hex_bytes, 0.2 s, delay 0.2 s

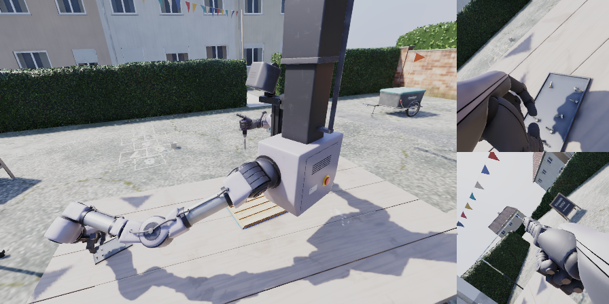R 56 387 1283, -57 -2 -82, -82 -5 57, 0, tips 65 95 80, 21 35 64, 5 32 59, -11 30 58, -28 41 70. L -569 688 622, -1 100 -1, 11 -1 -99, 2, tips 16 -34 109, 22 -58 110, 5 -44 74, -11 -40 66, -27 -38 60. Base. Camera 734, -2 41 91, 100 5 0

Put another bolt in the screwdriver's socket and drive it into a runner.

800800800800800800FFF800800800800800800800800800800800800800800800800800800800800800FBB8008008008008008008008008008008008008008008008057FC802
